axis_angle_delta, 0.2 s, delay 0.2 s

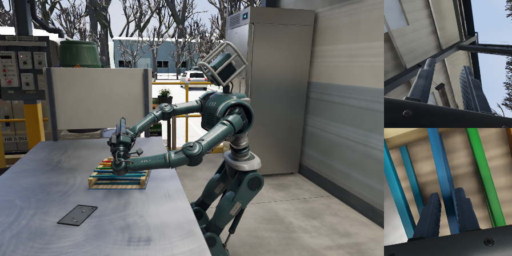R 636 22 823, 36 -10 -93, -22 -97 1, 21. L 589 214 1117, -1 -71 70, 45 -63 -63, 34. Base. Camera 520 1476 1387, -20 -95 -22, -98 20 1

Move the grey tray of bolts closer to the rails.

right position: 0.0 0.0 0.3; rotation: -0.25 -0.64 -0.73 0.1; gripper: 2.4
left position: 0.0 0.2 -0.1; rotation: 0.83 -0.36 0.43 1.1
